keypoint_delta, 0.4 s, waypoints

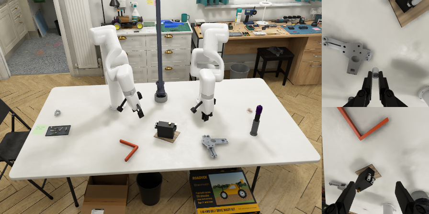R -155 975 1332, 24 97 2, -50 11 86, 80. L 257 1021 1341, 0 100 0, -48 0 88, 14. Camera 1938, -1 58 82, 100 2 0

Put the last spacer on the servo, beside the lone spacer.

R487508496470507484548487520 L368501478515501496486501504
